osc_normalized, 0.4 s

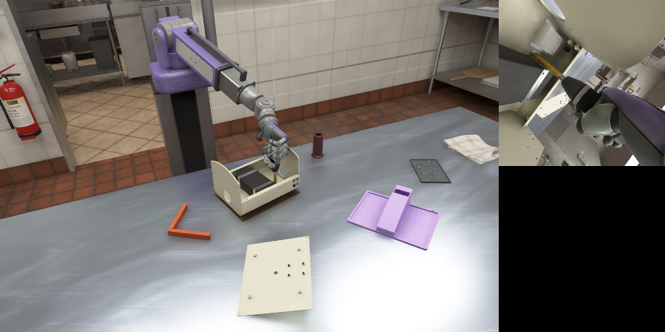R 758 108 166, 63 -75 -18, 71 66 -27, 0, tips 37 65 102, 19 32 76, 6 28 74, -8 26 68, -21 28 64. Base. Camera 1575 -211 711, -80 26 -53, 34 94 -6

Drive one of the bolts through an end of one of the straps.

[0.013, 0.005, -0.001, 0.000, 0.000, 0.000, 1.00, 0.000, 0.000, 0.000, 0.000, 0.000, 0.000, 0.000, 0.000, 0.000, 0.000, 0.000, 0.000, -0.001, -0.002, -0.006, 0.000, 0.000, 0.000]
